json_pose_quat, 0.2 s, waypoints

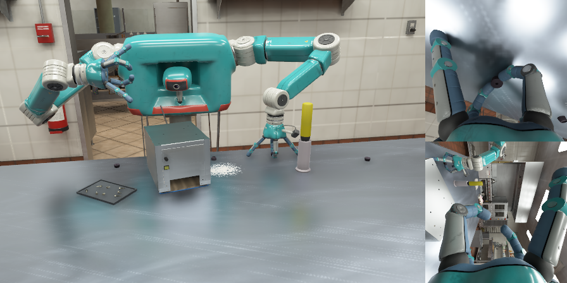R 435 -138 1094, 0 100 0, 71 0 71, 28, tips 0 -21 111, 96 0 109, 0 20 111, -93 0 111. L 333 321 760, 0 0 -100, 99 -17 0, 14, tips 0 14 111, 91 0 113, 0 -13 110, -90 0 113. Base. Camera 1452 -34 1229, -94 11 -33, 13 99 -2
{"right": {"position": [0.435, -0.138, 1.094], "rotation": [0.272, -0.271, -0.652, -0.654], "gripper": 0.028, "thumb": [0.000, -0.021, 0.111], "index": [0.096, 0.000, 0.109], "middle": [0.000, 0.020, 0.111], "ring": [-0.093, 0.000, 0.111]}, "left": {"position": [0.333, 0.321, 0.760], "rotation": [0.001, -0.764, -0.645, 0.000], "gripper": 0.014, "thumb": [0.000, 0.014, 0.111], "index": [0.091, 0.000, 0.113], "middle": [0.000, -0.013, 0.110], "ring": [-0.090, 0.000, 0.113]}, "base": [0.000, 0.000, 0.000]}

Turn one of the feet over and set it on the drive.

{"right": {"index": [0.095, 0.000, 0.109], "middle": [0.000, 0.020, 0.112], "ring": [-0.097, 0.000, 0.109]}, "left": {"position": [0.333, 0.321, 0.763], "gripper": 0.000, "thumb": [0.000, 0.011, 0.109], "index": [0.087, 0.000, 0.116], "middle": [0.000, -0.009, 0.108], "ring": [-0.085, 0.000, 0.117]}}
